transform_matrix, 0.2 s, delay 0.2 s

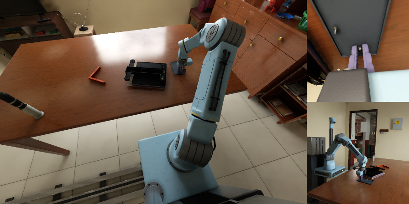R 604 -181 15, 0 0 -100, -1 -100 0, 11. Base. Camera 7 168 617, 52 -13 -84, -24 -97 0
matrix: 1.000 -0.014 -0.004 0.604 -0.014 -1.000 0.001 -0.181 -0.004 -0.001 -1.000 0.015; gripper: 0.011
base: 0.000 0.000 0.000

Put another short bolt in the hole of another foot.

matrix: 1.000 -0.014 0.005 0.603 -0.014 -1.000 -0.001 -0.181 0.005 0.001 -1.000 0.015; gripper: 0.009
